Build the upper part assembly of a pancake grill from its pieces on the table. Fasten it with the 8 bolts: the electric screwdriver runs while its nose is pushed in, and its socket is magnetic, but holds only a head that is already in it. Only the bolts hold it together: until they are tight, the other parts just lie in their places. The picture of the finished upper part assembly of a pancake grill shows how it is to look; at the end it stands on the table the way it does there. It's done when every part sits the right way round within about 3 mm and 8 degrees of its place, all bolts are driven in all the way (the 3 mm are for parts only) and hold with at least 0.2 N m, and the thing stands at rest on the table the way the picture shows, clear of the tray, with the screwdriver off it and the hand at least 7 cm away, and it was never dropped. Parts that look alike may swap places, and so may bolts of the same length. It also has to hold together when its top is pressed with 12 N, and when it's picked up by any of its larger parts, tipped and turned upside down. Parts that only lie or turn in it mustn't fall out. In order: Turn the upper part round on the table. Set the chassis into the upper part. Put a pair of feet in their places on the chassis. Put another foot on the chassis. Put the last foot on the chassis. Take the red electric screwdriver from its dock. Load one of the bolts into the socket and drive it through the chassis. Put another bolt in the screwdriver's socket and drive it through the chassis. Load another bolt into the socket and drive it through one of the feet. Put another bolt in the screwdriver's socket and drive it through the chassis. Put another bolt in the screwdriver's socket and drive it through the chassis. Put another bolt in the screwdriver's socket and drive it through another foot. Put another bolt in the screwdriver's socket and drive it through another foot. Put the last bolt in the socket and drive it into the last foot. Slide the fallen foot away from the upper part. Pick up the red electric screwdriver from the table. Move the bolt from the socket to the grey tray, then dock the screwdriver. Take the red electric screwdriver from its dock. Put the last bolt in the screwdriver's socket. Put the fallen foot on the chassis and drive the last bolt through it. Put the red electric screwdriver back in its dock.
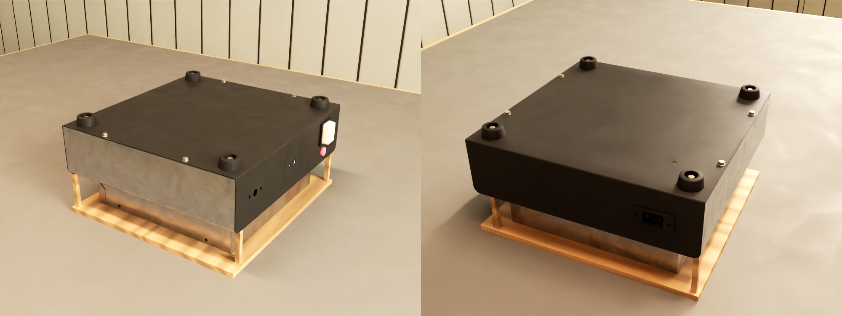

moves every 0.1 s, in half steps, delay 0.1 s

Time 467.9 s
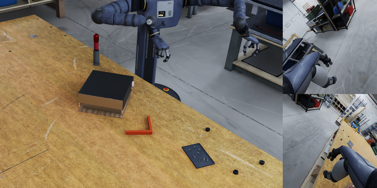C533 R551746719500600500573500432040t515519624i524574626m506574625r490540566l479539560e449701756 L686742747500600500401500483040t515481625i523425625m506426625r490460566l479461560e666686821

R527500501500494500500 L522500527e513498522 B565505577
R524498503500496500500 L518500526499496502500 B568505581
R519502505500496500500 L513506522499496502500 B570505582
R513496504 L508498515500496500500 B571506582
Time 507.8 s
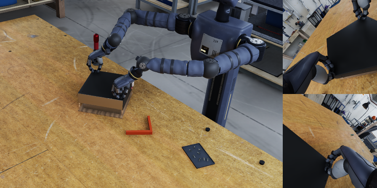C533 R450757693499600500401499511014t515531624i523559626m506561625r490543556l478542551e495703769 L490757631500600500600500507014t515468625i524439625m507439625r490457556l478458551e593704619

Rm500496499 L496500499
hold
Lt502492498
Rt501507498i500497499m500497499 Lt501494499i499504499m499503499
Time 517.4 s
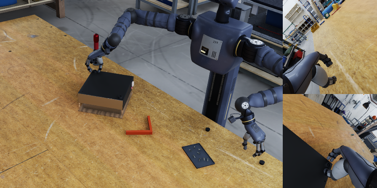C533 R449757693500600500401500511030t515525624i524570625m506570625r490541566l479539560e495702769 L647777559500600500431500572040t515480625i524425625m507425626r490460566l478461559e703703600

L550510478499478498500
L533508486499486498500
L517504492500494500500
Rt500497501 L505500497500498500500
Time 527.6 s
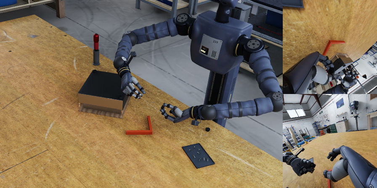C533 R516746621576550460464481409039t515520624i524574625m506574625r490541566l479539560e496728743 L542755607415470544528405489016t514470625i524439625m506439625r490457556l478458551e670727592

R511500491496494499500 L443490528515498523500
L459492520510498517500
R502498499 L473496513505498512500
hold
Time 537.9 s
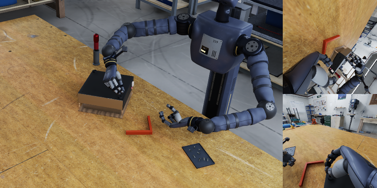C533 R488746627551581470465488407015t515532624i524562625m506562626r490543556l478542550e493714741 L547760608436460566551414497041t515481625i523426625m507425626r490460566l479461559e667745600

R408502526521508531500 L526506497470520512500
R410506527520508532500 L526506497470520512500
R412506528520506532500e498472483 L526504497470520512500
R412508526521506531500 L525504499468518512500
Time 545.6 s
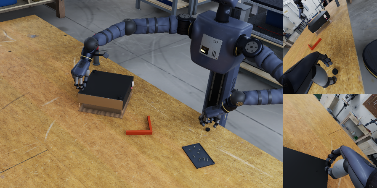C533 R440754641500600501456500410015t515531624i524561625m506562625r490543556l478542550e493705730 L605779610500600501596500473041t515481625i523426625m507425626r490460566l479461559e705718604

R501514498
R502510501
R502506501
R500504500
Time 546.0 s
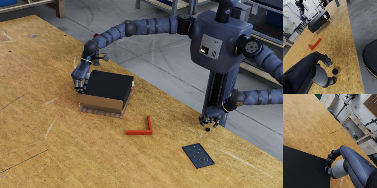C533 R440757641500600501456500410015t515531624i524561625m506562625r490543556l478542550e493706729 L605779610500600501596500473041t515481625i523426625m507425626r490460566l479461559e705718604

hold
hold
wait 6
Rt500506499i499497499m500497499
Rt500502500i500499500m500499500
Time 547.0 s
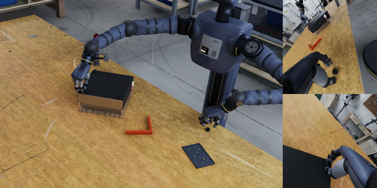C533 R440757641500600501456500410015t515531624i524561625m506562625r490543556l478542550e493706729 L605779610500600501596500473041t515481625i523426625m507425626r490460566l479461559e705718604

R500502500t500499500i500501500m500501500
Rt500498500i500502500m500502500
Rt500496500i500504500m500504500
Rt500495500i500505500m500506500
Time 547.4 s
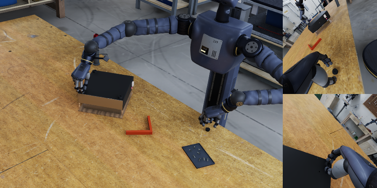C533 R440757641500600501456500410017t515531624i524563625m506563625r490543556l478542550e493706729 L605779610500600501596500473041t515481625i523426625m507425626r490460566l479461560e705718604

Rt500492500i500506500m500508500r500498505l500498504
Rt500492500m500507500r500497506l501498506
Rt501493500r500498508l501498506
Rt501495500m500503500l501499505
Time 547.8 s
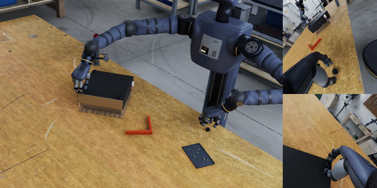C533 R440757641500600501456500410031t515524624i524569625m506571625r490540561l478540555e493706729 L605779610500600501596500473041t515481625i523426625m507425626r490460566l479461560e705718604

Rr500500504
Rt500502500m501500500l500500502
Rt500508500i500497500m500497500r500501499l500500499
Rt500512499i499496499m500495499r500500497l500500497
hold
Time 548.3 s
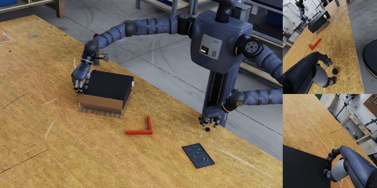C533 R440757641500600501456500410033t515522624i524569625m507571625r490540565l479539559e493706729 L605779610500600501596500473041t515481625i523426625m507425626r490460566l479461560e705718604

Rt500497501i500503501m500500501r500500502l500500502
Rt500492501i501504501m500502501r500500502
Rt500490502r500500502l500500502
Rt500492501r500500501l500500501
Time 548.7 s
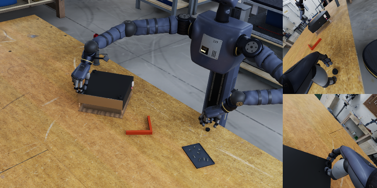C533 R440757641500600501456500410026t515528624i523569625m506569625r490540565l479539558e493706729 L605779610500600501596500473041t515481625i523426625m507425626r490460566l479461560e705718604

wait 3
Rt499497500
hold
Rt499498500
hold
Rt500499500
Rt500500501
hold
R500498500
R500502500t500501500
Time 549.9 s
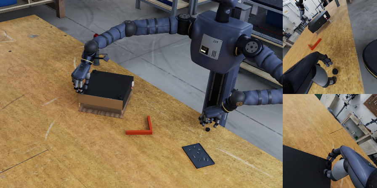C533 R440757641500600501456500410033t515522625i524570625m506570625r490540566l479539559e493706729 L605779610500600501596500473041t515481625i523426625m507425626r490460566l479461560e705718604

hold
Rt500502499
hold
hold
hold
Rt500502500
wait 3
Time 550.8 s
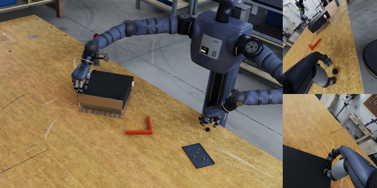C533 R440757641500600501456500410032t515523624i524570625m506570625r490540566l479539559e493706729 L605779610500600501596500473041t515481625i523426625m507425626r490460566l479461560e705718604

hold
Rt500502500
hold
hold
hold
hold
Rt500502499
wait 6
Rt500500501
hold
Rt500499501
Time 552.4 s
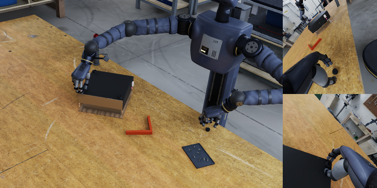C533 R440757641500600501456500410030t515525624i524570625m506570625r490540566l479539559e493706729 L605779610500600501596500473041t515481625i523426625m507425626r490460566l479461560e705718604

hold
Rt500498500
hold
hold
Rt500498500
hold
Rt500497500
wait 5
Rt501498501
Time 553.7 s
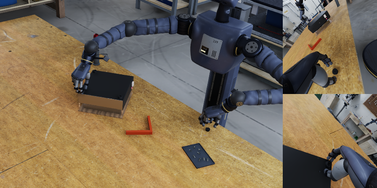C533 R440757641500600501456500410031t515524624i524570625m506570625r490540566l479539559e493706729 L605779610500600501596500473041t515481625i523426625m507425626r490460566l479461560e705718604

hold
hold
hold
hold
hold
hold
hold
hold
Rt500498500
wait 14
Rt500498501
hold
hold
hold
L500504500
Rt500498500 L500508500
L498514499
L498520499
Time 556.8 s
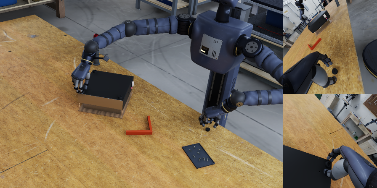C533 R440757641500600501456500410031t515523625i524570625m506570625r490540566l479539559e493706729 L605780610500600501596500473041t515481625i523426625m507425626r490460566l479461560e705719604

Rt500500499 L499522502
L499522502
Rt500501500 L498518499
R498496499 L498514499
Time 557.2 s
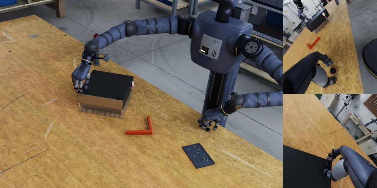C533 R440757641500600501456500410032t515522624i524570625m506570625r490540566l479539559e493706729 L604784610500600501596500473041t515481625i523426625m507425626r490460566l479461560e704720604

L500510500
R500502500t500501500
L502504501
Lt500499499m500500499
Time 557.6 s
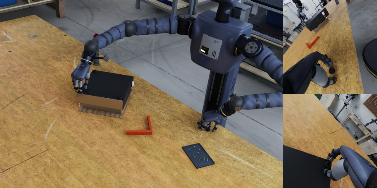C533 R440757641500600501456500410032t515523625i524570625m506570625r490540566l479539559e493706729 L604786610500600501596500473041t515481625i523426625m506426626r490460566l479461560e704721604

hold
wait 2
Lt500499500
hold
L501502498
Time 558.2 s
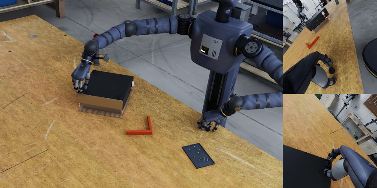C533 R440757641500600501456500410031t515524624i524570625m506570625r490540566l479539559e493706729 L604786610500600501596500473040t515481624i523426625m506426625r490460566l479461560e704721604

Lm500500501
Li501500500
Li500502500m500501500
Lt500491500i500510500m500509500
Lt500489500i500512500m500512500
Lt500488500i500512500m500512500
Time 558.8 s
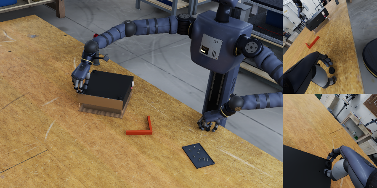C533 R440757641500600501456500410031t515524624i524570625m506570625r490540566l479539559e493706729 L604786610500600501596501473037t515480624i524429626m507427625r490460566l479461560e704721604

L500502500t500488500i500506500m500507500
L500496500t500488500i500506500m500505500
Rt501500500 L498486499t500497499i500502499m500501499
L498476499t501496498i499505498m499505498r500500498l500500499
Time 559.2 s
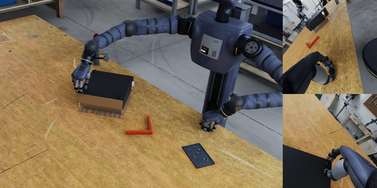C533 R440757641500600501456500410031t515524624i524570625m506570625r490540566l479539559e493706729 L605786610500600501596500473018t515471625i524439626m507438626r490460566l479461560e704721604

L499472502t501492496i498506497m499506496r500500497l500500497
L499480502t501490497m500505498
L500492500t501489497i499506499m500505499r500500497l501500497
Lr500500497l501499497
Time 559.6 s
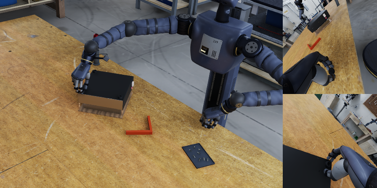C533 R440757641500600501456500410031t515524624i524570625m506570625r490540566l479539559e493706729 L604781610500600501596500473017t515472624i523441625m506440624r490460563l479461557e705719604

hold
Lm500505498r500500497l500500498
Rt501501500 Ll500500498
Lr500499497
Ll500499498
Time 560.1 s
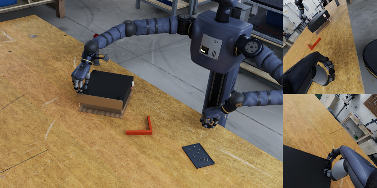C533 R440757641500600501456500410031t515524624i524570625m506570625r490540566l479539559e493706729 L604781610500600501596500473017t515472624i524441626m506440625r490460559l480460553e705719604

R500500500 L498498499r500499498
R500492500 L491496502505500497500r500499498
R502484499498500499500 L483492502511498497500l499499499
R510474501494498500500t500499500 L472488503518494495500r500499499
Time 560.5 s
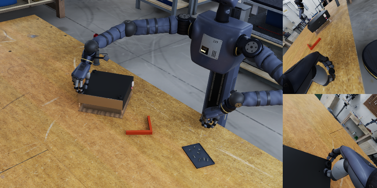C533 R440756641500600501456500410031t516524624i524570625m506570625r490540566l479539559e493706729 L603780610501600503596500473017t515472624i524441626m506440625r490458556l479460551e704720603

R524470503490494499500t499498500i500501500m500501500 L464484503522492494500r499498499
R542468505482492497500 L456482509529490491500l500499500
R559472504476490496500t499498500i500502500m500503500e495500571 L452480510534490491500
R573480506470488496500m500502500 L450480509534490491500e445524481
